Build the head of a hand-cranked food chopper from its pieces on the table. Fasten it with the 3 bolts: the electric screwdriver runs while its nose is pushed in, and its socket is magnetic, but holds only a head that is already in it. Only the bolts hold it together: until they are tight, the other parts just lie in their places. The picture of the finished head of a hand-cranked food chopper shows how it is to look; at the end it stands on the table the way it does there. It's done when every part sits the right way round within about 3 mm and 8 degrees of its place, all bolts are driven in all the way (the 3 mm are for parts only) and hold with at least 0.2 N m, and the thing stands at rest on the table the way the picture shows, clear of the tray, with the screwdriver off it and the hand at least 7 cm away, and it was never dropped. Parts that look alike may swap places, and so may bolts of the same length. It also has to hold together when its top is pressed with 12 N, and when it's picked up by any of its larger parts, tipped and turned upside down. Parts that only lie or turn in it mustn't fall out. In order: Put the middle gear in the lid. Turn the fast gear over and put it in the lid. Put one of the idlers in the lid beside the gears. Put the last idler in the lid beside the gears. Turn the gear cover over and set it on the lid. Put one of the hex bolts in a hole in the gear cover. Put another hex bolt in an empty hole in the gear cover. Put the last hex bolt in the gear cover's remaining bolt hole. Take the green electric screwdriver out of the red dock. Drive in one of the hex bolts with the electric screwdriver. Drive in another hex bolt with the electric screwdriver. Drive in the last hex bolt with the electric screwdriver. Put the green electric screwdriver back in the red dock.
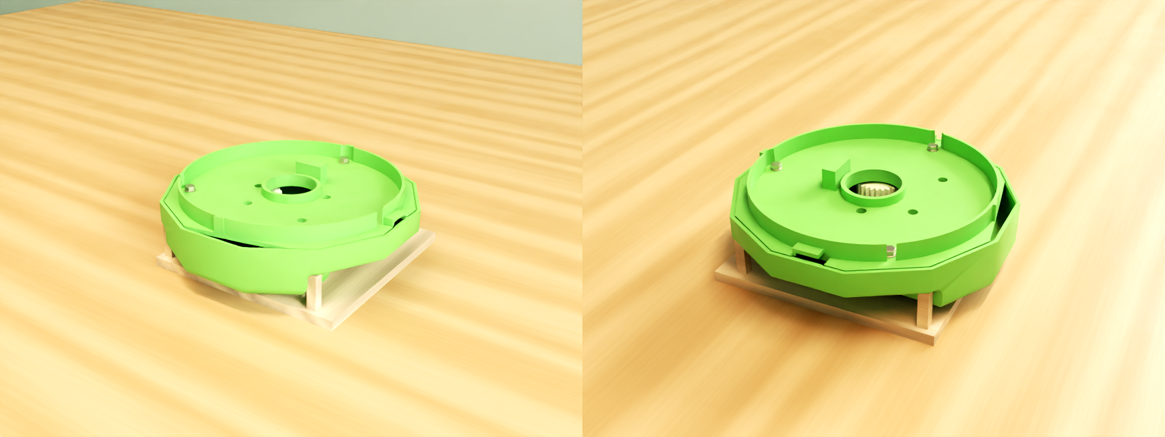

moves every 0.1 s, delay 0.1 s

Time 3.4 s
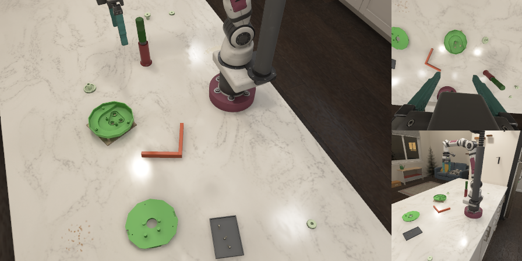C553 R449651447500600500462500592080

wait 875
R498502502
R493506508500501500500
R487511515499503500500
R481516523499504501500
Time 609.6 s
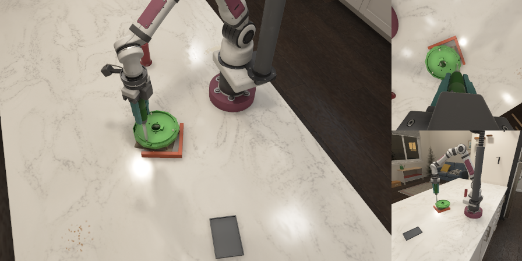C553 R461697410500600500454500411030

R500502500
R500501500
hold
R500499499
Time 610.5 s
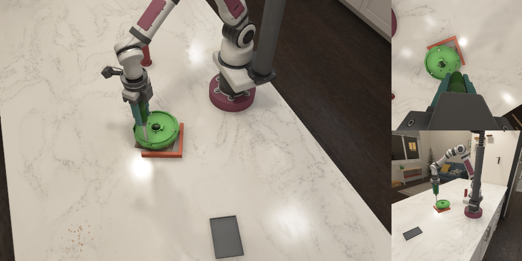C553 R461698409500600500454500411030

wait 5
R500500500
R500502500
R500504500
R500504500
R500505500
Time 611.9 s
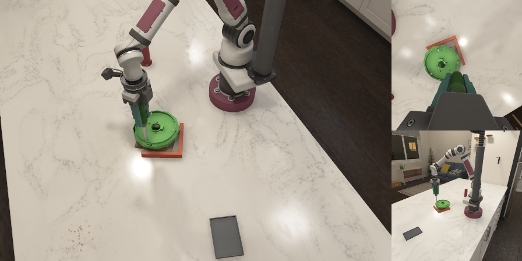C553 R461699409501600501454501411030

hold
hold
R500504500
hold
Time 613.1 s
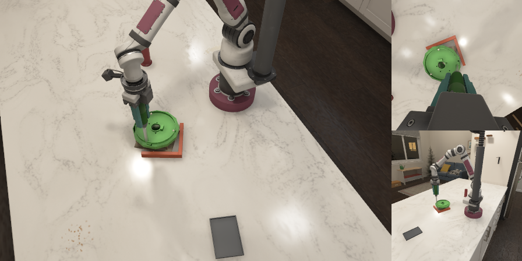C553 R461700409501600500454501411030

hold
hold
R500504500
hold
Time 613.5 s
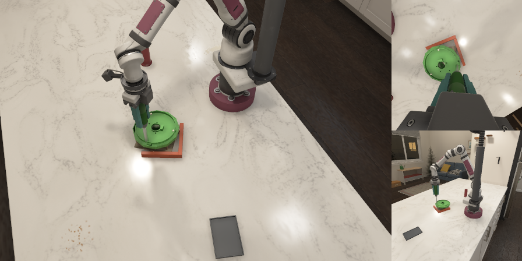C553 R461700409501600500454501411030

hold
hold
hold
hold
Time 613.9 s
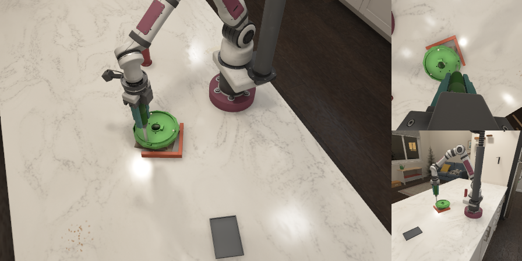C553 R461700409501600500454501411030

R500504500
hold
hold
hold
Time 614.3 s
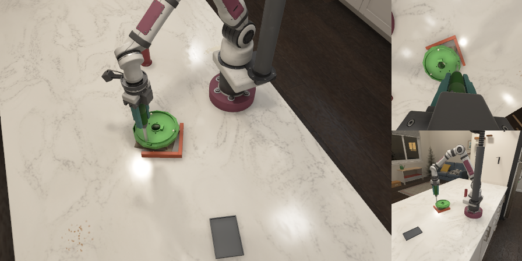C553 R461701409501600501454501411030

hold
hold
R500504500
hold
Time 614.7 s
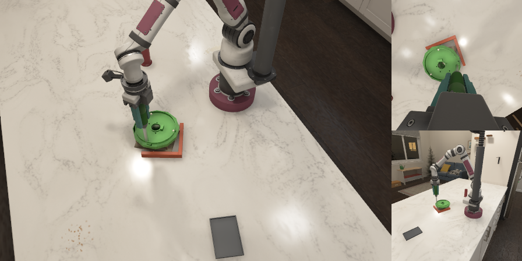C553 R461701409501600501454501411030

hold
hold
hold
hold
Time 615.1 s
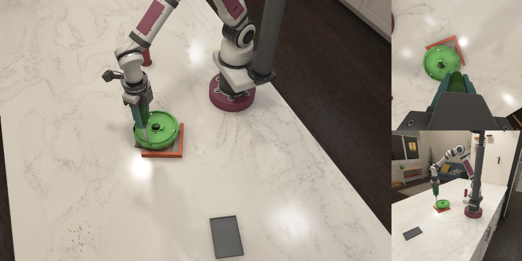C553 R461701409501600501455501411030

hold
hold
hold
hold
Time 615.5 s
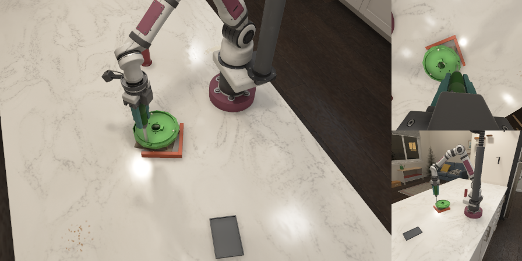C553 R461701409501600501455501411030

hold
hold
hold
R500504500
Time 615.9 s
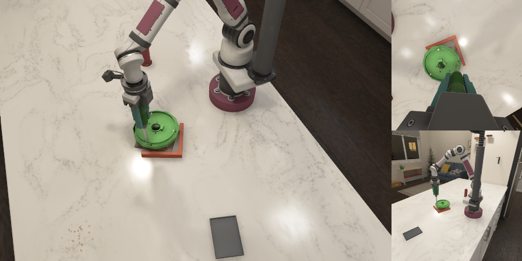C553 R461701409501600501455501411030

hold
hold
hold
hold
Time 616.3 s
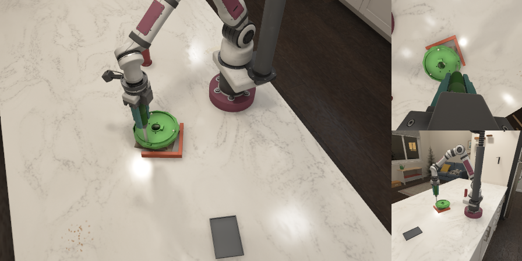C553 R461701409501600501454501411030

hold
hold
hold
hold
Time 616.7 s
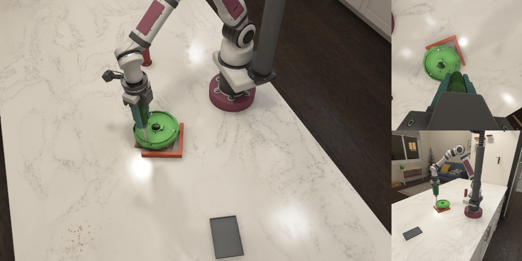C553 R461701409501600500454501411030

hold
hold
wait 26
R500502500
R500498500
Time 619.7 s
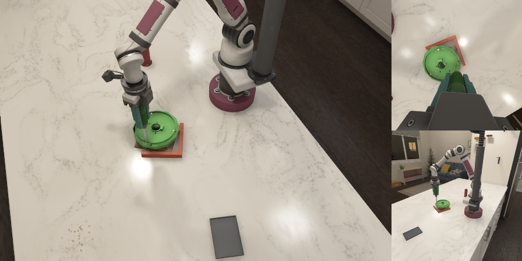C553 R461701409501600500454501411030

R501495503498500501500
R504498508494501503500
R506499512491501504500
R506500513491500503500
